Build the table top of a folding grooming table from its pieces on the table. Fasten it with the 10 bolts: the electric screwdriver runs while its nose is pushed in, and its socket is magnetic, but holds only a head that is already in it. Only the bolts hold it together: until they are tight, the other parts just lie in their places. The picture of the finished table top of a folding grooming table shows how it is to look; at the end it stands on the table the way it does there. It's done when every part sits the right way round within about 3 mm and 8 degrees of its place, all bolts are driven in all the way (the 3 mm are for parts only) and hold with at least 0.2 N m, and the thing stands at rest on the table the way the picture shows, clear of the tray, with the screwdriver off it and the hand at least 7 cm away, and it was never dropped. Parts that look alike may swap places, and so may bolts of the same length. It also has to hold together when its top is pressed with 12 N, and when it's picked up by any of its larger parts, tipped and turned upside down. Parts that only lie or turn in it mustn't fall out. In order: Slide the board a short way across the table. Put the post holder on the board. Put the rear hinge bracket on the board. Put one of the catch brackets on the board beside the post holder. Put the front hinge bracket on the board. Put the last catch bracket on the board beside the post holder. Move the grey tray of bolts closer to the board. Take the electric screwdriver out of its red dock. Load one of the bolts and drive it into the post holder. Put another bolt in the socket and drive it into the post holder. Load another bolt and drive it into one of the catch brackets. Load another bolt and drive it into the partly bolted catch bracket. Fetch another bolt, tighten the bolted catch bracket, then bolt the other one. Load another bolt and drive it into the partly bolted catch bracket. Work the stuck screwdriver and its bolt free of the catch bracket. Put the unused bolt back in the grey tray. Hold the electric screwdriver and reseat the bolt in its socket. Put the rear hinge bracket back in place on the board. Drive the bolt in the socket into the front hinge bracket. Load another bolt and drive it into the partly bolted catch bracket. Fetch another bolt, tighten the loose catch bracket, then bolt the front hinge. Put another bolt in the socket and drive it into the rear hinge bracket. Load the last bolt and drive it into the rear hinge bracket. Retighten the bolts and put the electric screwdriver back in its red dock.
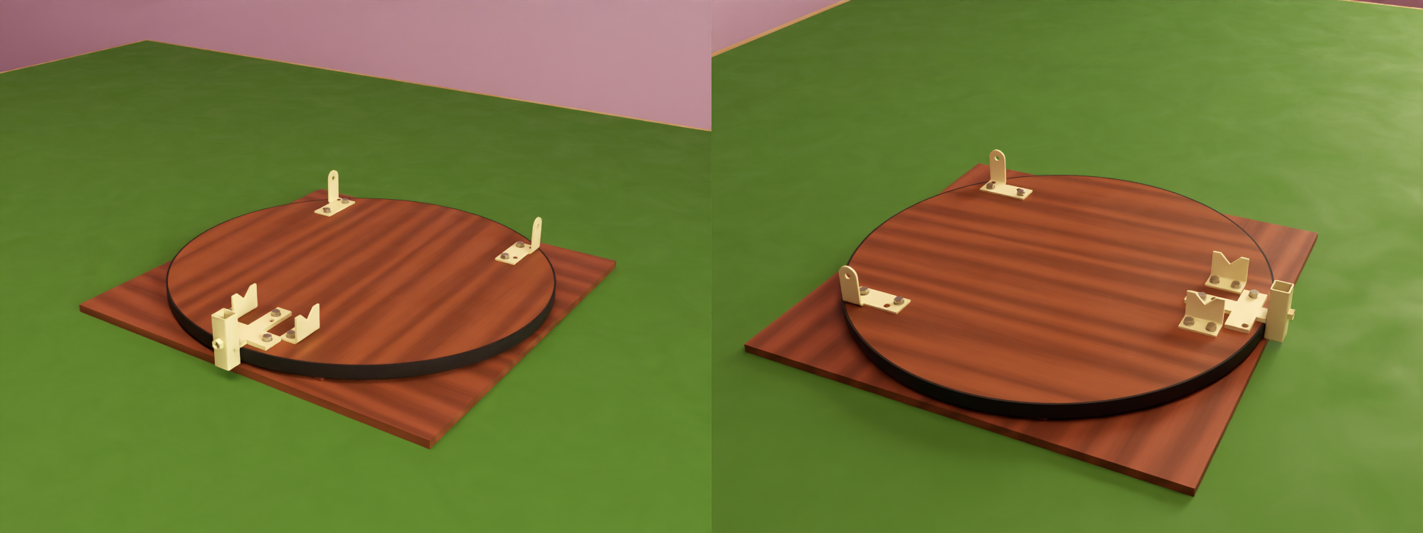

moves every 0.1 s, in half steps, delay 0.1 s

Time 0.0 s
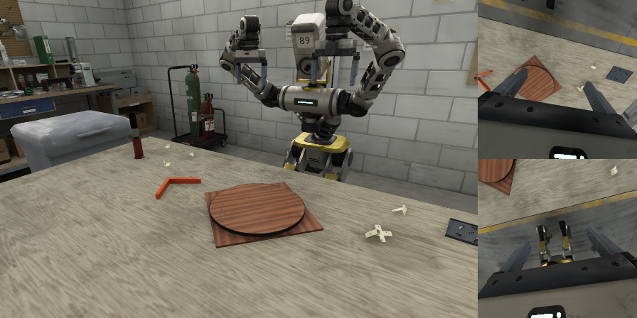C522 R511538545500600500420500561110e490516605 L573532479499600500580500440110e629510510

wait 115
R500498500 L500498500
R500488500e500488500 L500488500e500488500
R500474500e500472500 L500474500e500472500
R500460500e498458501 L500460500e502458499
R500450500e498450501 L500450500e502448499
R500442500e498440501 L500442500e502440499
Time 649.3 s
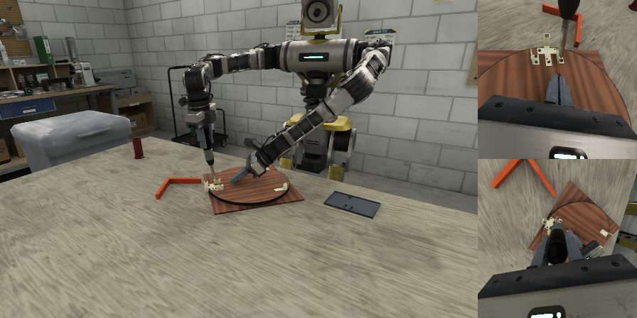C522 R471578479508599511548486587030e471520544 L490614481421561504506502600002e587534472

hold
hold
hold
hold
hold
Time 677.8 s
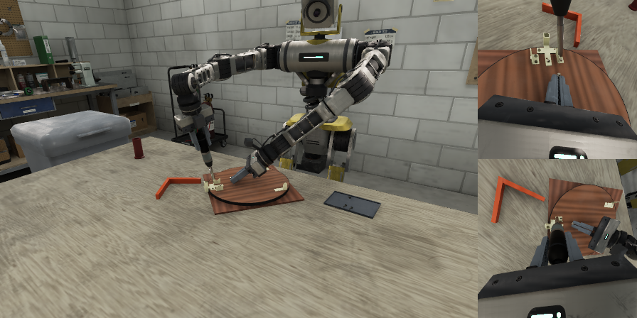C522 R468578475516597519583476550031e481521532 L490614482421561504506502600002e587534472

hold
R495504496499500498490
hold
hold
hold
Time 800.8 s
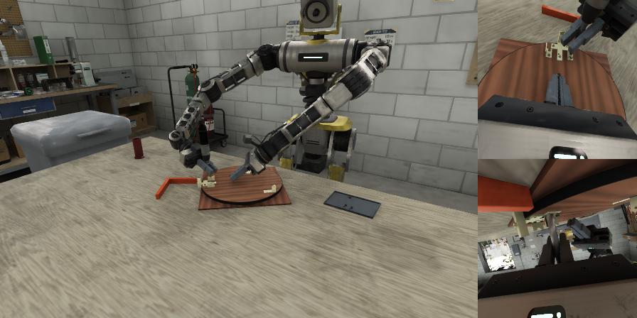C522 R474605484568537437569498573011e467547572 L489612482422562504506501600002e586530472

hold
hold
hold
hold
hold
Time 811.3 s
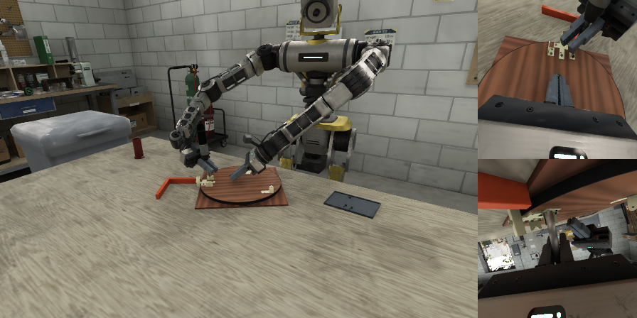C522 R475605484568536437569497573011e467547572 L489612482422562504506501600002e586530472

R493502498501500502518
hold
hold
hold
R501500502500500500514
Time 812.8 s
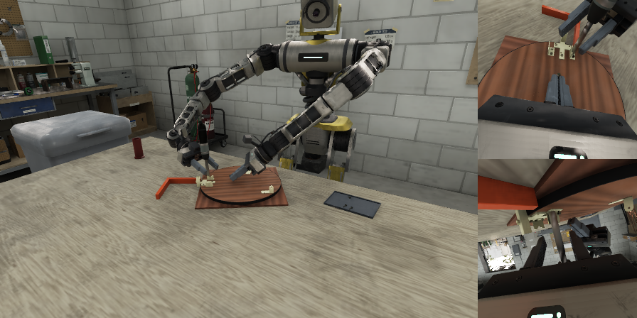C522 R471604486568537437569498573046e466546573 L489612482422562504506501600002e586530472

R478494521
R483496517
R488498511
R494498505
hold
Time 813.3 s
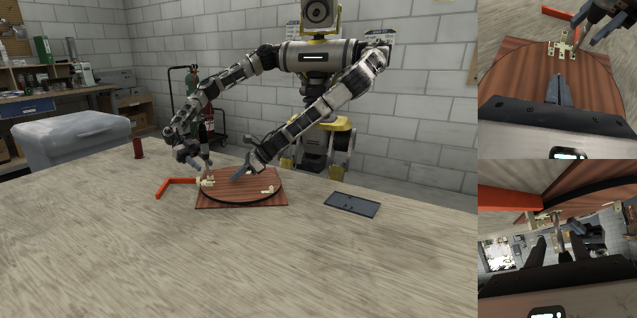C522 R466603491568537437569498572046e465545576 L489612482422562504506501600002e586530472

hold
hold
hold
hold
hold
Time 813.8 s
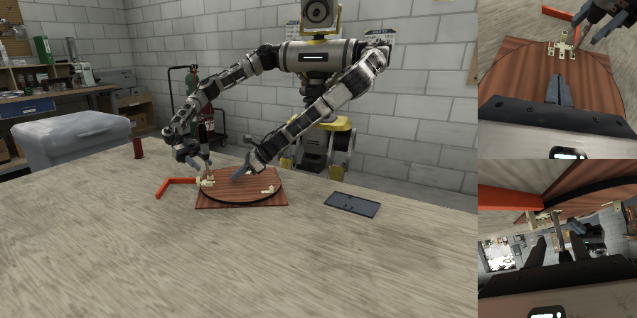C522 R466603491568537437569498573046e465545576 L489612482422562504506501600002e586530472

hold
hold
hold
hold
hold
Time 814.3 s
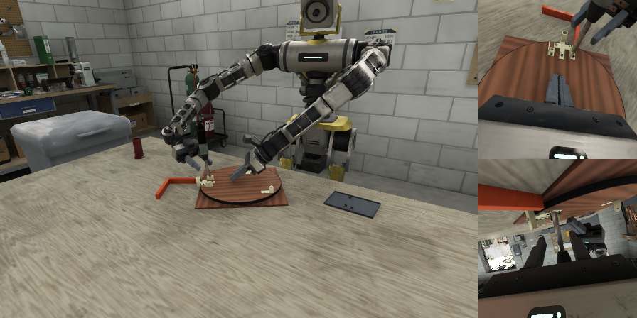C522 R466603491568537437569498573046e465545576 L489612482422562504506501600002e586530472

hold
hold
hold
hold
hold
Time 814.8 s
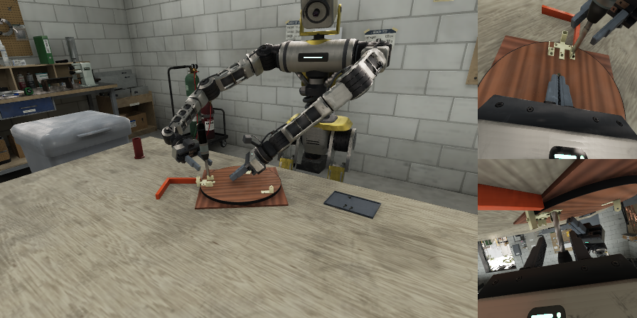C522 R466603491568537437569498573046e465545576 L489612482422562504506501600002e586530472

hold
hold
hold
hold
hold
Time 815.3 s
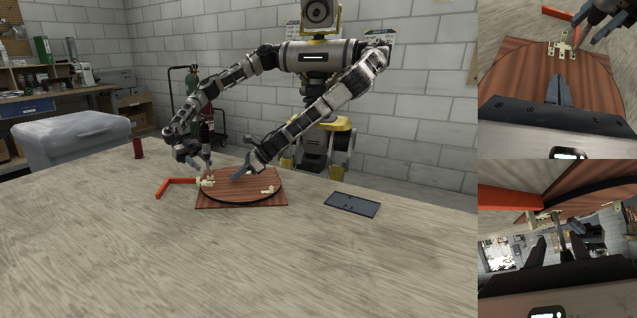C522 R466603491568537437569498573046e465545576 L489612482422562504506501600002e586530472

hold
hold
hold
hold
hold
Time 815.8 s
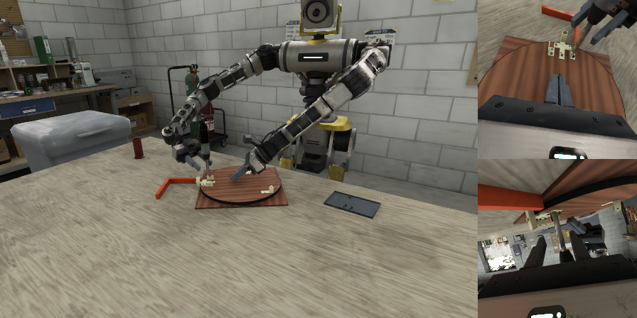C522 R466603491568537437569498573046e465545576 L489612482422562504506501600002e586530472

hold
hold
hold
hold
hold
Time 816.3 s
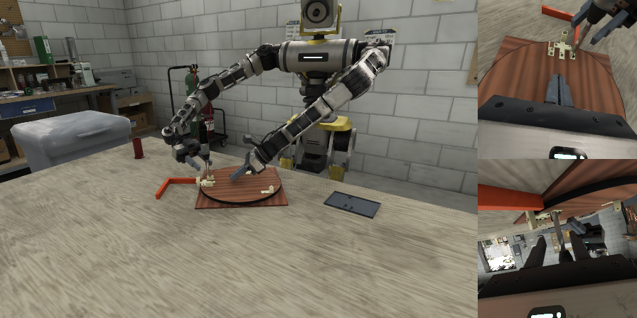C522 R466603491568537437569498573046e465545576 L489612482422562504506501600002e586530472

hold
hold
hold
hold
hold
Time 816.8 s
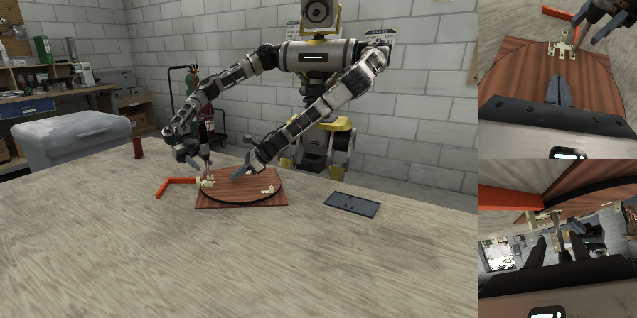C522 R466603491568537437569498573046e465545576 L489612482422562504506501600002e586530472

hold
hold
hold
hold
hold
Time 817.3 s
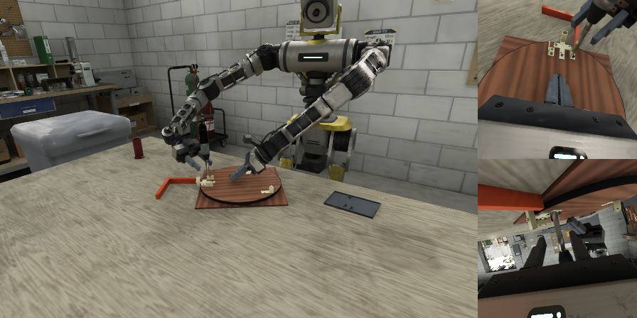C522 R466603491568537437569498573046e465545576 L489612482422562504506501600002e586530472

hold
hold
hold
hold
hold
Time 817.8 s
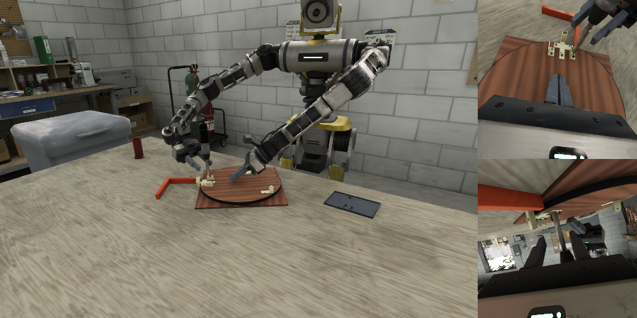C522 R466603491568537437569498573046e465545576 L489612482422562504506501600002e586530472

hold
hold
hold
hold
hold
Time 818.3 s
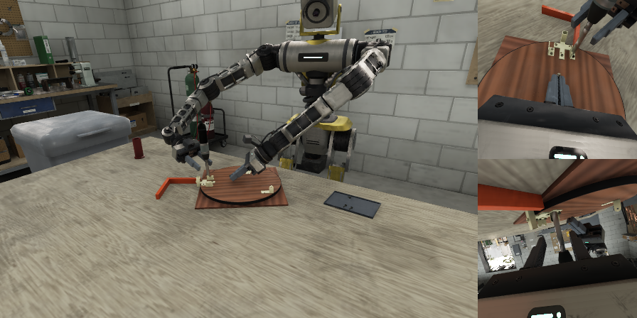C522 R466603491568537437569498573046e465545576 L489612482422562504506501600002e586530472

hold
hold
hold
hold
hold
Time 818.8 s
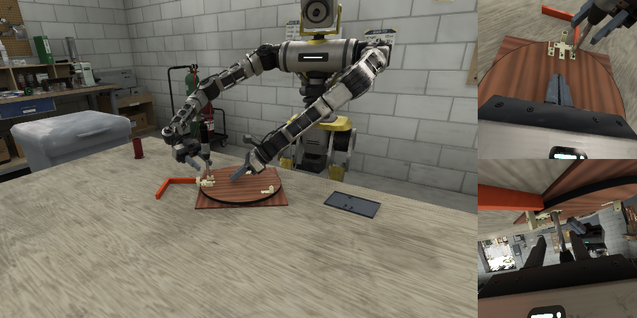C522 R466603491568537437569498573046e465545576 L489612482422562504506501600002e586530472

hold
hold
hold
hold
hold
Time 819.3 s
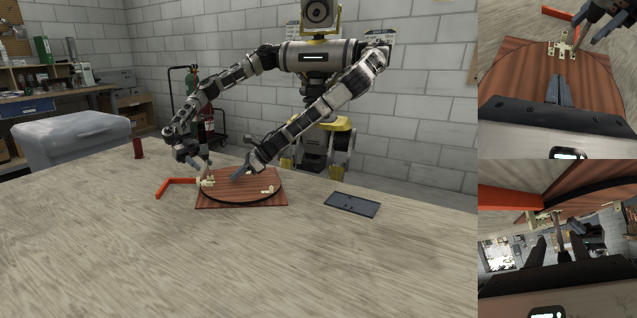C522 R466603491568537437569498573046e465545576 L489612482422562504506501600002e586530472

hold
hold
hold
hold
hold
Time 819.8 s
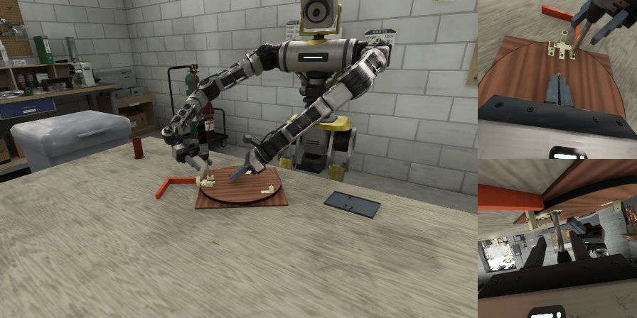C522 R466603491568537437569498573046e465545576 L489612482422562504506501600002e586530472

hold
hold
R500500500500500500503
R500502503499504498503
R498502504495510496491
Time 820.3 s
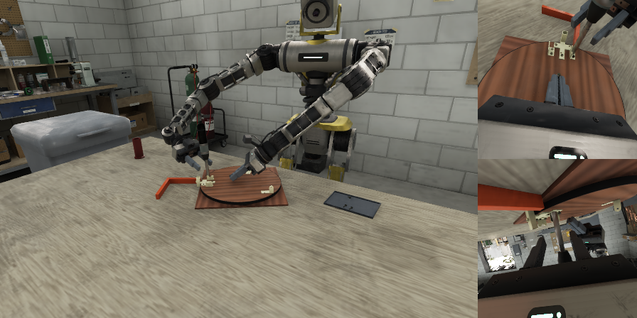C522 R466603491568537437569498573049e465545576 L489612482422562504506501600002e586530472

R496502508492518493500
R494502509490526490500
R495502511492534489500
R499502508493540490500e498496566
R501500504498544494500
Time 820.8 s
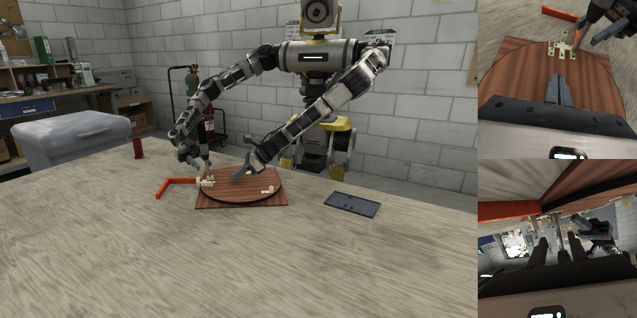C522 R465603493557529423581497558040e465547586 L489612482422562504506501600002e586530472

R503502500502544496503
R503500498503544498500
R503502498503546498495
R502502496503546498500
R502502493503544498500
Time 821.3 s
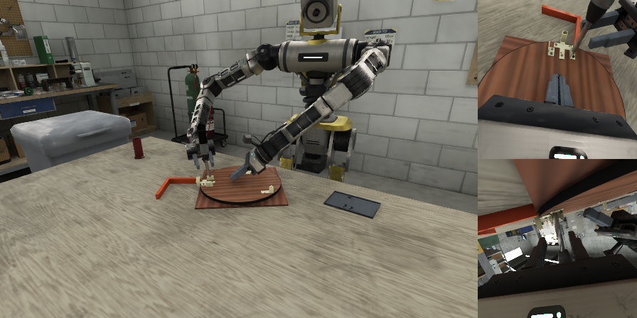C522 R466603493522528406598493521038e467547602 L489612482422562504506501600002e586530472

R504502492505542496500
R504502495505542496500
R499502498503544498500e616608524
R494502499503546498500e628604506
R493502498503548498500e629590483
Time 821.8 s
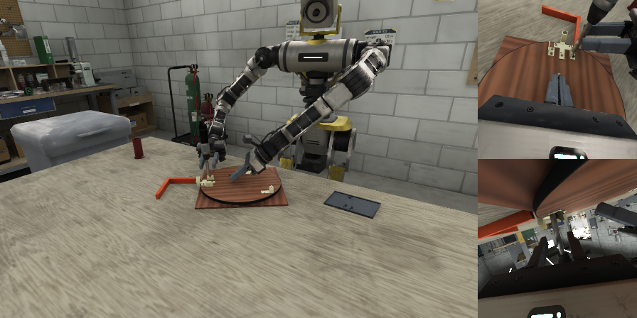C522 R467604492485531406598490481038e486567611 L489612482422562504506501600002e586530472

R495502496503548498500
R498500497503544498500
R499500496504540499500
R498500497504532499500
R498500497502522499500
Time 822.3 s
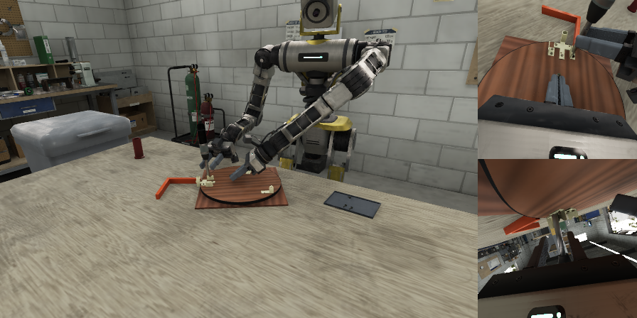C522 R466605491450535421582489444038e519586602 L489612482422562504506501600002e586530472

R499500498500512500500
hold
hold
hold
hold
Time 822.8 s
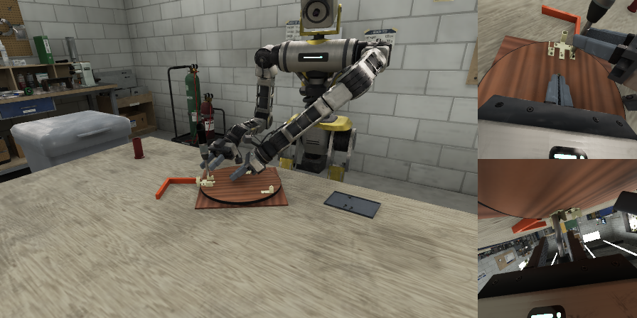C522 R466605491442536427575490435038e528588597 L489612482422562504506501600002e586530472

hold
hold
hold
hold
hold
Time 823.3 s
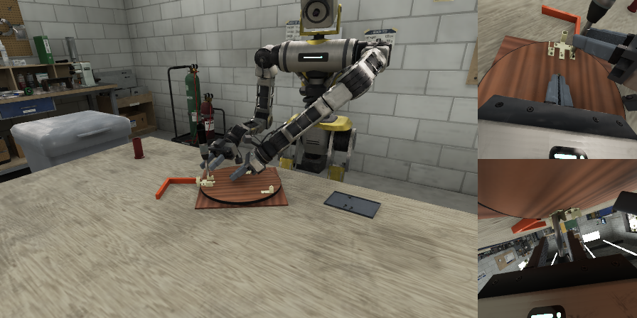C522 R466605491442536427575490435038e528588597 L489612482422562504506501600002e586530472

hold
hold
hold
hold
hold
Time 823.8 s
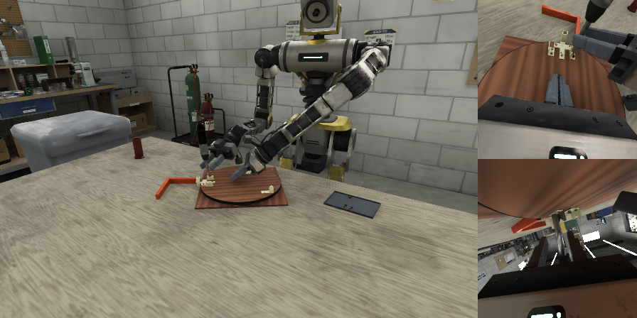C522 R466605491442536427576490435038e528588597 L489612482422562504506501600002e586530472

R500500500500500500493
R500500497
R499500496502500503478
R500500493504500505500
R500502493503500508490
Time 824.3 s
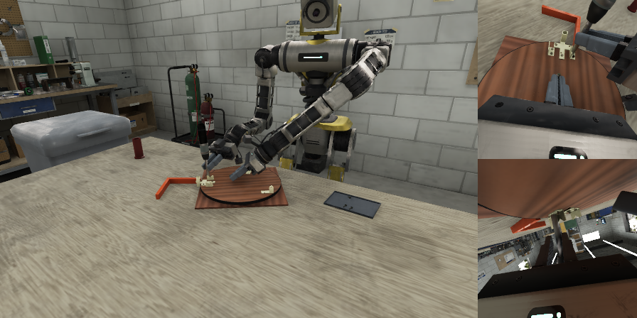C522 R466604490442536427576491435017e528588596 L489612482422562504506501600002e586530472

R500502493502500506500
R495502496502500503495
R495502496502500503495
R494502499502500503495
R494502499501494502500
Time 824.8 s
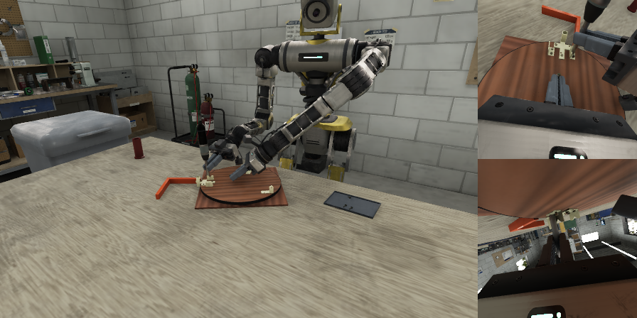C522 R466605489441535428576495435010e529588595 L489612482422562504506501600002e586530472

R494502499501486502500
R495502496500474503500
R496502495501462502500
R498502494502454503500
R500502493502452503500
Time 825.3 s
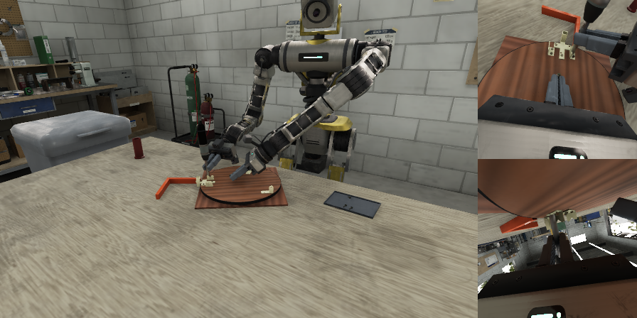C522 R467605489455535418587494450010e512584603 L489612482422562504506501600002e586530472

R500502493501450504500
R501502494500448500500
R499502496501452502500
R498502497502460503500
R498502497502462503500
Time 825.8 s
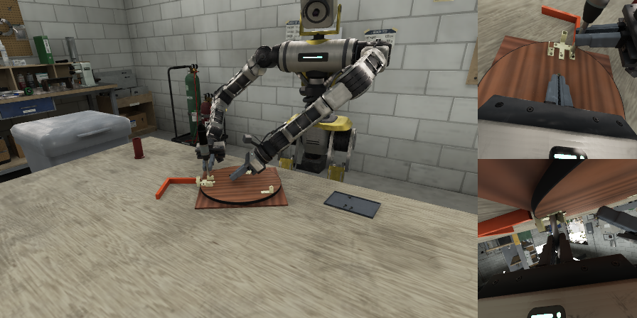C522 R467605488496534406600494494010e476558606 L489612482422563504506501600002e586530472

R496502498502458503500e452436448
R496502498501454504500
R497502500501450504500
R497502500502450503500
R497502500502452503500
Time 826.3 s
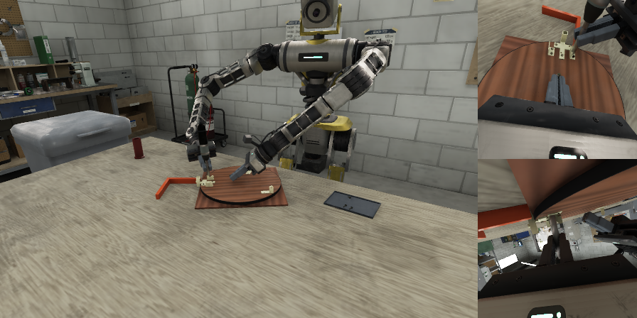C522 R468605488535534412594494535010e464544593 L489612482422562504506501600002e586530472

R497502500501452504500
R497502500498452504500
R497502500498454504500
R496502498501460504500
R496502498501468504500
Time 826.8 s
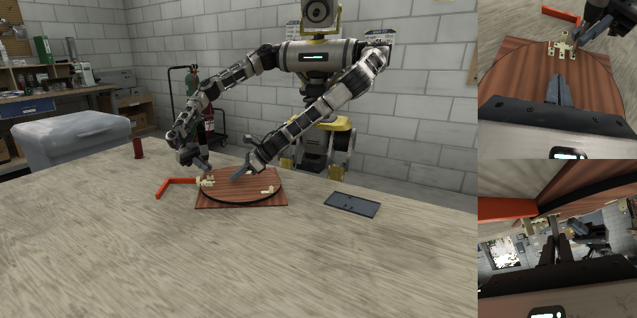C522 R469605489570534437568494573011e466546572 L489612482422562504506501600002e586530472

R494502499498480504500
R494500499498488504500
hold
hold
Re507502490
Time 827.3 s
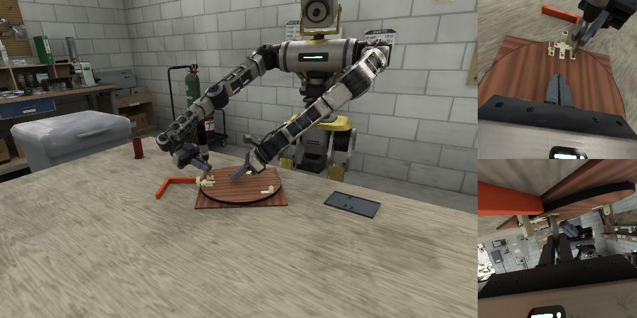C522 R470605489580535452553494584011e476550553 L489612482422562504506501600002e586530472

hold
hold
hold
R493500498
R493500498500502503509
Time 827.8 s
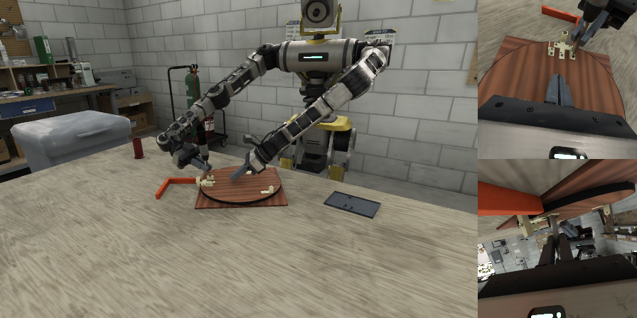C522 R470605489580535452553494584010e477550551 L489612482422562504506501600002e586530472

hold
R494500499498500501514
R496500498498502501513e495498506
R497502500498504501507e477492529
R495500504500510500500
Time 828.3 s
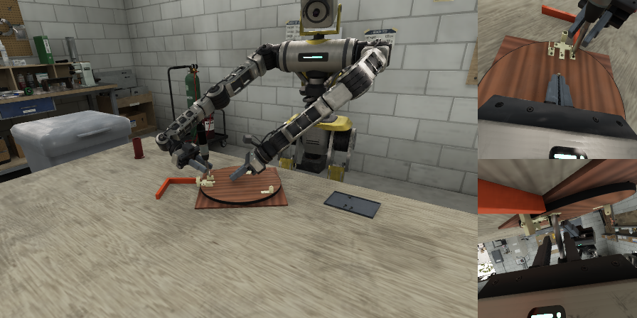C522 R469605489580535451554495584025e477550552 L489612482422562504506501600002e586530472

R496500505500514500500
R495498504501524502500
R495498504501534502500
R494496505501544502500
R494498502500550503505
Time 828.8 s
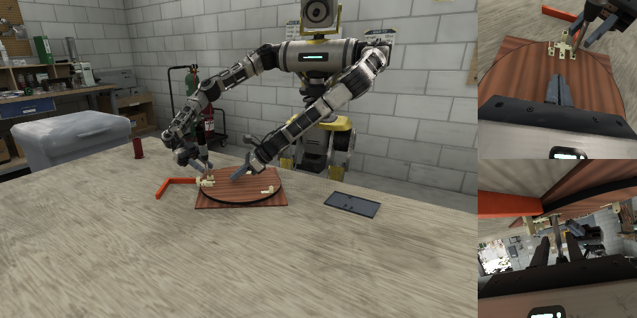C522 R468605490569536438568495573032e466545572 L489612482422562504506501600002e586530472

R496498501500554503500
R497498500501554502497
R497498500501554502500
R497498500501556502500
R498500501501552502500
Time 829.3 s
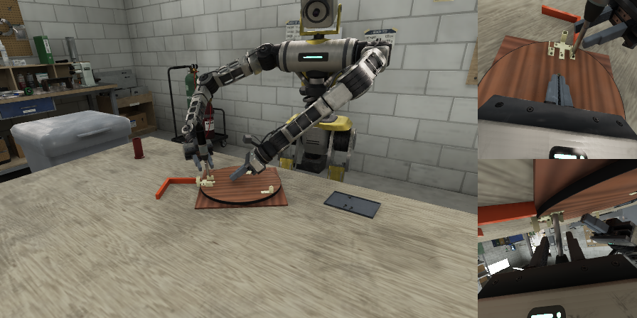C522 R467604490532538413594497533034e463542595 L489612482422562504506501600002e586530472

R500502500501544502500
R502504499501538502500
R502502499501538502500
R497500500502546503500
R493498500502554503500
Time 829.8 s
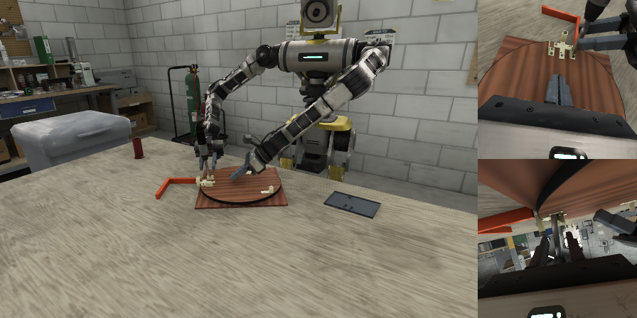C522 R467604490494539408600498493034e474556607 L489612482422562504506501600002e586530472

R491498501500556503500
R494498502500554503500
R496500501501552502500
R497500500501544502500
R499498498500530503500
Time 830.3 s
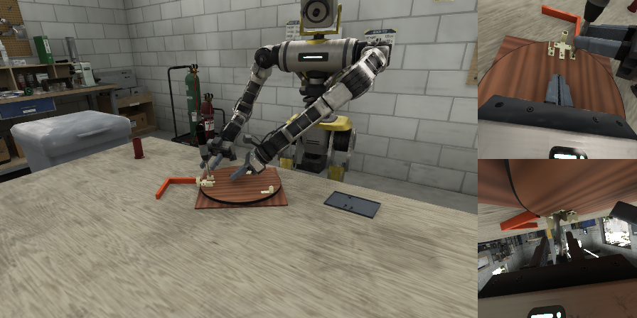C522 R466604491452540422585500447034e506581604 L489612482422562504506501600002e586530472

R500498500500518503500
hold
hold
R500500497
hold
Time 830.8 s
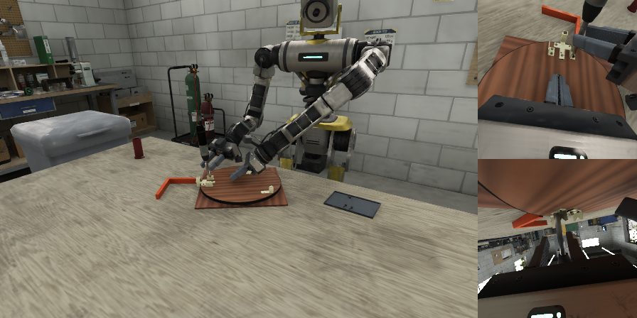C522 R466604491440540431576501435034e517586599 L489612482422562504506501600002e586530472

hold
hold
hold
hold
hold
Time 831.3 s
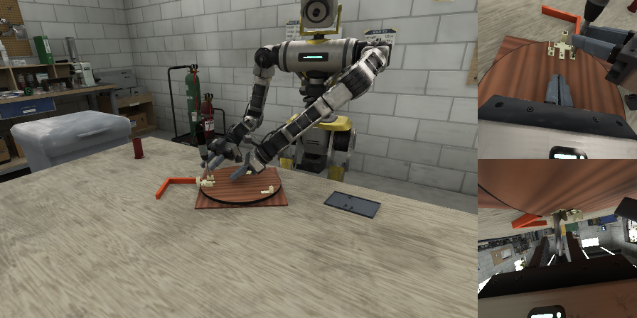C522 R466604491440540431576501435034e517586598 L489612482422562504506501600002e586530472

hold
hold
hold
hold
hold
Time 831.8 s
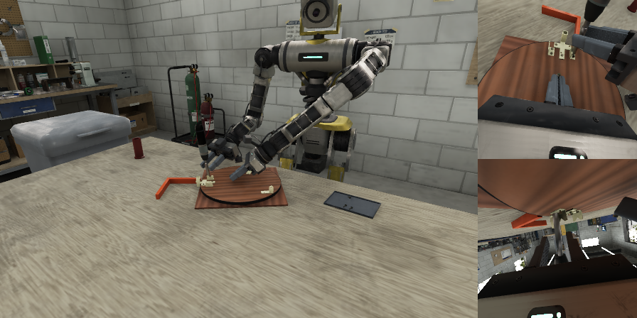C522 R466604490440540431576501435034e517586598 L489612482422562504506501600002e586530472

hold
hold
hold
hold
hold
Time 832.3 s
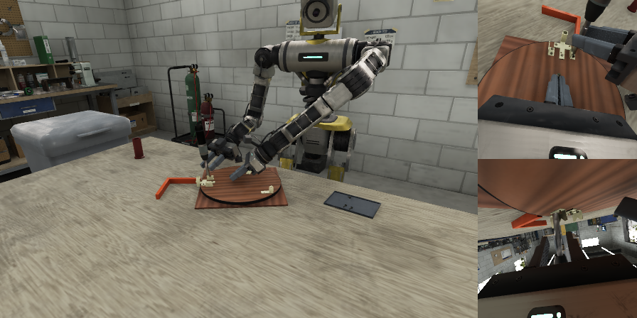C522 R466604490440540431576501435034e517586598 L489612482422562504506501600002e586530472

hold
hold
hold
hold
hold
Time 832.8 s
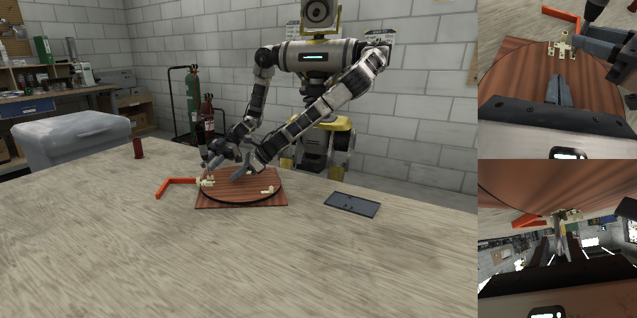C522 R466604490440540431576501435034e517586598 L489612482422562504506501600002e586530472

hold
hold
hold
hold
hold
